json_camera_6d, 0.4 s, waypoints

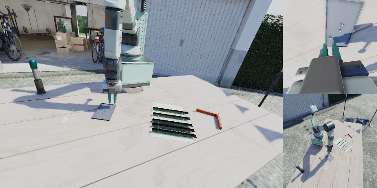R -168 37 734, -13 82 56, -98 -1 -21, 17. Camera 451, 11 -88 -47
{"arm": {"position": [-0.168, 0.037, 0.734], "rotation": [0.166, 0.574, -0.802, -0.977, -0.013, -0.211], "gripper": 0.017}}

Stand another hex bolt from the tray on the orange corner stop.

{"arm": {"position": [-0.173, 0.053, 0.749], "rotation": [0.174, 0.574, -0.800, -0.976, -0.008, -0.218], "gripper": 0.017}}
